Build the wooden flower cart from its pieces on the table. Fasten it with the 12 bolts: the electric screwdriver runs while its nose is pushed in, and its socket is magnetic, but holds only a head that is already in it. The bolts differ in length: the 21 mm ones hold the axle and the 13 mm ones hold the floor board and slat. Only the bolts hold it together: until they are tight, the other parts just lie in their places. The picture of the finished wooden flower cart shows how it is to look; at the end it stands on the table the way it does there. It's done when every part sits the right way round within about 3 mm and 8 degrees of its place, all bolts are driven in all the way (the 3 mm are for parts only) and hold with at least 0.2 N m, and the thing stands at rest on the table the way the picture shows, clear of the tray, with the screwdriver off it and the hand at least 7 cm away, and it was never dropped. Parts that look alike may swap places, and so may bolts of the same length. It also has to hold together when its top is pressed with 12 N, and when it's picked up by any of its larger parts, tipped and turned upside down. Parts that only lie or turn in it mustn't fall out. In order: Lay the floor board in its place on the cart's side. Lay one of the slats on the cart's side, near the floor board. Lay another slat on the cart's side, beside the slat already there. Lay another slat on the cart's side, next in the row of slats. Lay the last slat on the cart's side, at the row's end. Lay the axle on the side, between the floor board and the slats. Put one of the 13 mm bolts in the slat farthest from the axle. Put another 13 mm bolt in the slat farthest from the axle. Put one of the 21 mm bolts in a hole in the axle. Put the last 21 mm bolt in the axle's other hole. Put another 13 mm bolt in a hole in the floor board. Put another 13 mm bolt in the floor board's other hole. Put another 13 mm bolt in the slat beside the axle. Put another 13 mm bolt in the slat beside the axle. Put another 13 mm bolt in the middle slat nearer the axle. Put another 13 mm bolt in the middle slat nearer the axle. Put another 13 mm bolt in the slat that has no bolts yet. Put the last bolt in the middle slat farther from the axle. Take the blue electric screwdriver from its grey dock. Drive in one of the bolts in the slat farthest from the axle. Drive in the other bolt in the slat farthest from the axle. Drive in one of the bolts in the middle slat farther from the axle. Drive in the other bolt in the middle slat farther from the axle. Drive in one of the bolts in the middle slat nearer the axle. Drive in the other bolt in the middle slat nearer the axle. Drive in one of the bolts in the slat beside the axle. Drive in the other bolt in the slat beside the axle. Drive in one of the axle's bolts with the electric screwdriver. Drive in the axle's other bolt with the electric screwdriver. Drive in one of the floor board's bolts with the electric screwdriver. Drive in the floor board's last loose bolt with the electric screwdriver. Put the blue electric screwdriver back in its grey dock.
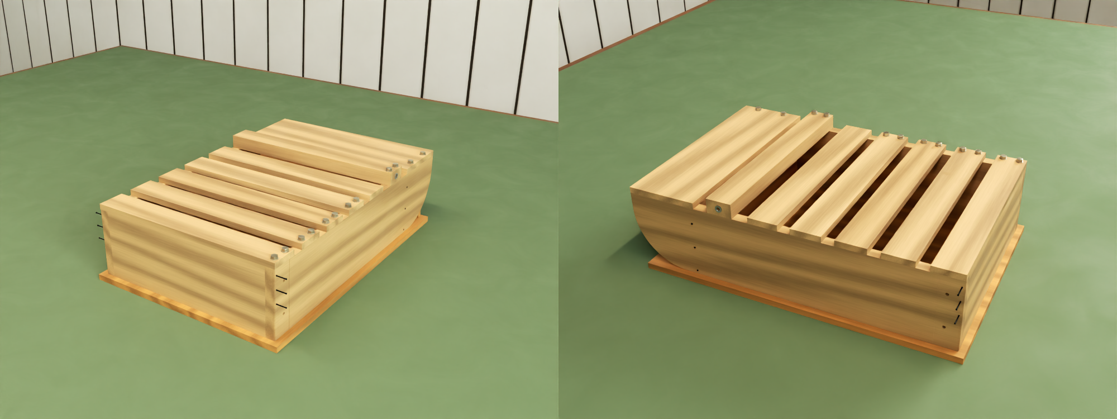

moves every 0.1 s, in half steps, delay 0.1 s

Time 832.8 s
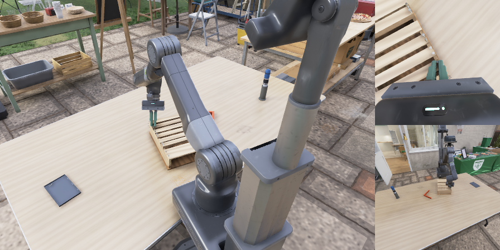C537 R455699509497589454400497501006e478585470

hold
hold
hold
hold
hold
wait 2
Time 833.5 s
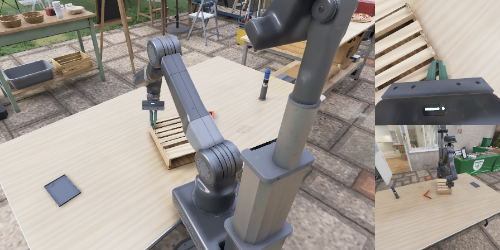C537 R455699509497589454400497501006e478585470

hold
hold
hold
hold
hold
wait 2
